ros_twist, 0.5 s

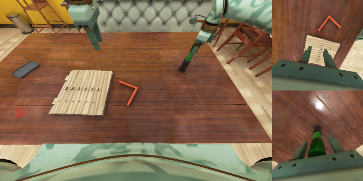R 637 -336 154, -1 0 -100, 81 -58 0, 70. L 520 153 285, 0 0 -100, -100 0 0, 40. Base. Head 0 60. Camera 174 0 501, 50 0 -87, 0 -100 0

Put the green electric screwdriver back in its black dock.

right_twist: {linear: {x: 0.001, y: 0.000, z: 0.145}, angular: {x: 0.00, y: 0.00, z: 0.00}}
right_gripper: {position: 0.070}
left_twist: {linear: {x: 0.000, y: 0.000, z: 0.000}, angular: {x: 0.00, y: 0.00, z: 0.00}}
left_gripper: {position: 0.040}
cmd_vel: {linear: {x: 0.000, y: 0.000}, angular: {z: 0.000}}
head: {pan: 0.00, tilt: 0.00}
